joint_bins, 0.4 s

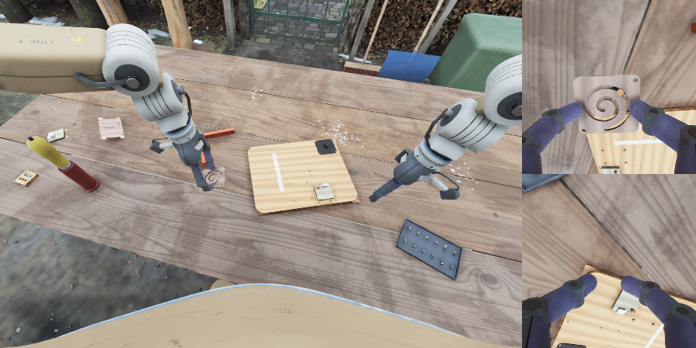R joints 104 52 -121 112 -59 7 28, 344 -298 119, -4 19 -98, -51 84 19, 22, tips 0 -20 146, 0 19 147. L joints 97 21 -108 93 -64 9 -13, 398 129 131, -4 -19 -98, 100 5 -5, 45, tips 0 28 145, 0 -33 146. Torso joints 513. Base. Head 0 57. Camera 91 -1 609, 54 0 -84, 0 -100 0

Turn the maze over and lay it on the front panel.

115 139 140 117 142 146 161 57 128 125 128 128 130 128 111 149 145 127 144 138 153 60 128 128 128 128 128 128 128 128 128 128 128 128
